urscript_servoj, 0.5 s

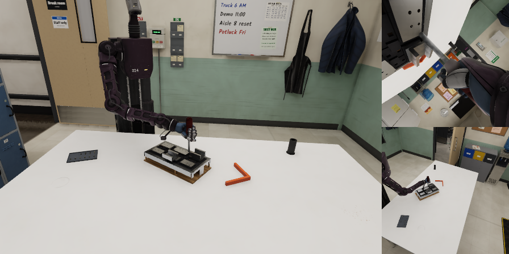R joints 34 8 -62 70 -15 -8 -47, 588 120 167, 99 13 -10, -15 96 -22, 0, tips 31 54 86, 16 28 62, 4 27 63, -7 23 60, -18 22 60. Torso joints 774. Base. Camera 1461 -366 671, -81 43 -41, 46 89 2
servoj([0.5996, 0.1443, -1.0794, 1.2238, -0.2672, -0.1428, -0.8151])
rq_move(255)
set_thumb([0.031, 0.054, 0.086])
set_index([0.016, 0.028, 0.062])
set_middle([0.004, 0.027, 0.063])
set_ring([-0.007, 0.023, 0.060])
set_little([-0.018, 0.022, 0.060])
set_torso([0.774])
set_base([0.000, 0.000, 0.0000])

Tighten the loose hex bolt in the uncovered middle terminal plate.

servoj([0.5892, 0.1370, -1.0677, 1.2106, -0.2785, -0.1317, -0.8194])
set_thumb([0.029, 0.063, 0.081])
set_index([0.018, 0.038, 0.044])
set_middle([0.004, 0.036, 0.046])
set_ring([-0.009, 0.035, 0.041])
set_little([-0.019, 0.034, 0.039])
set_base([0.000, 0.000, 0.0002])
